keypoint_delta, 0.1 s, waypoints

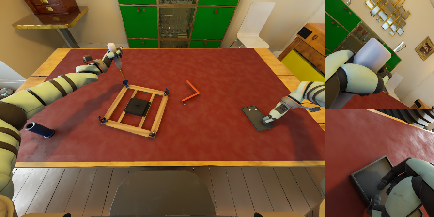R 559 531 266, 6 100 4, -87 7 -49, 4, tips 15 28 91, 15 52 92, 6 37 60. L -184 296 517, 99 -8 15, 15 7 -99, 0, tips 30 -55 86, 16 -29 61, 5 -28 60. Base. Head 0 46. Camera 538, 0 84 54, 100 0 0

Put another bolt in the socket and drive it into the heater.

R500485500505500501497501497t500500500i500500500m500500502 L500499500500501500500501500t498494496i501492483m500490487 B500500500 E499500
